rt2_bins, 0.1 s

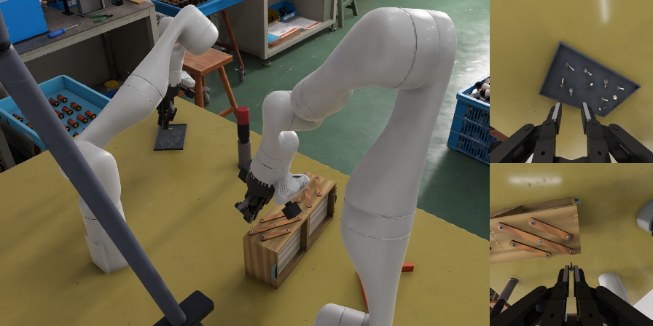R 255 34 190, -2 33 -94, -100 0 2, 6. L 510 666 54, -25 9 -96, -34 -94 0, 30. Camera -348 -544 945, 57 56 -60, 68 -73 -4

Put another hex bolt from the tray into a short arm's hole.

0 128 128 128 128 128 128 237 128 128 128 128 128 128 222
